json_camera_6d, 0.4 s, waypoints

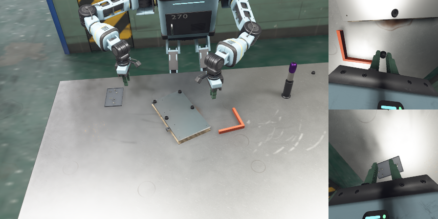R -199 -152 1813, 7 70 71, -16 71 -69, 32. L 246 -74 1713, 7 70 71, -19 -69 70, 18. Base. Camera 1287, -8 -70 -71
{"right": {"position": [-0.199, -0.152, 1.813], "rotation": [0.984, 0.065, -0.163, -0.161, 0.710, -0.686], "gripper": 0.032}, "left": {"position": [0.246, -0.074, 1.713], "rotation": [-0.980, 0.183, -0.079, -0.186, -0.691, 0.699], "gripper": 0.018}, "base": [0.000, 0.000, 0.000]}

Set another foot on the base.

{"right": {"position": [-0.199, -0.152, 1.813], "rotation": [0.984, 0.064, -0.163, -0.160, 0.709, -0.687], "gripper": 0.032}, "left": {"position": [0.225, -0.063, 1.698], "rotation": [-0.980, 0.181, -0.081, -0.185, -0.686, 0.704], "gripper": 0.015}, "base": [0.000, 0.000, 0.000]}
